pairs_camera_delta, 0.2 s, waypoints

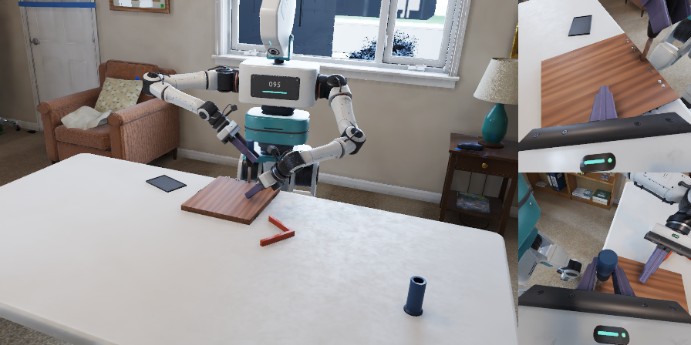R -18 -60 1848, 70 70 10, -22 35 -91, 32. L -37 82 1750, -61 46 65, 59 -28 76, 0. Base. Camera 767, 3 -93 -37

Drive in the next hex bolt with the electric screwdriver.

R: position x=+0 y=+2 z=+2 rotation rx=+0.2 ry=+0.0 rz=+0.0 grip=-15 | L: position x=+0 y=+3 z=+1 rotation rx=+0.0 ry=+0.1 rz=-0.4 | base forward=+0 left=+0 turn_left=+0.0
